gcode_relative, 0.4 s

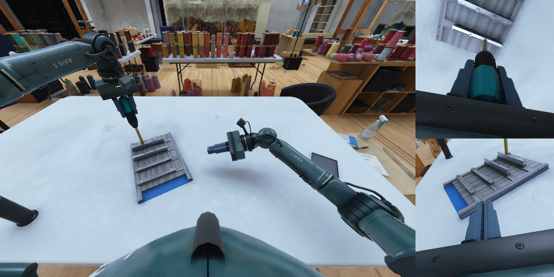R 482 -11 89, -1 96 -29, 100 1 0, 2. L 569 299 204, 1 0 -100, -57 82 0, 34. Base. Head 0 42. Camera 113 0 481, 74 0 -67, 0 -100 0

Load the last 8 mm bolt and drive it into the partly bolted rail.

T1 G91 G1 X0.0 Y0.0 Z0.0 A0.0 B0.0 C0.0 S0.0
T2 G91 G1 X-2.7 Y-9.6 Z31.7 A0.0 B0.0 C0.0 S0.3
